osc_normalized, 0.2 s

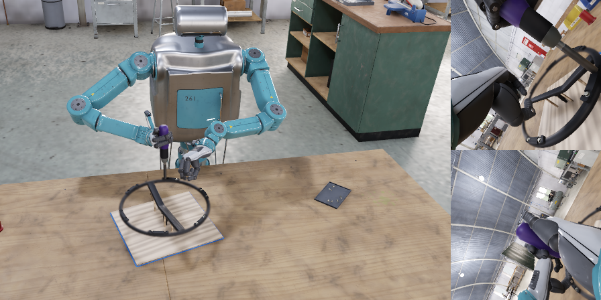R 535 -157 294, 45 79 41, 87 -50 1, 0, tips 66 95 78, 21 30 77, 5 28 64. L 613 -135 147, 52 -26 -82, -52 66 -54, 4, tips 18 -33 107, 18 -61 108, 7 -43 75. Base. Camera 1921 -369 1093, -82 23 -52, 24 97 5

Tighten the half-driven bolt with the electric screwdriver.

[0.000, -0.003, -0.007, 0.000, 0.000, 0.000, 1.00, 0.000, 0.000, 0.000, 0.000, 0.000, 0.000, 0.000, 0.000, 0.000, 0.000, 0.000, 0.000, 0.000, 0.000, 0.000, 0.92, 0.000, 0.000, 0.000, 0.000, 0.000, 0.000, 0.000, 0.000, 0.000, 0.000, 0.000, 0.000]
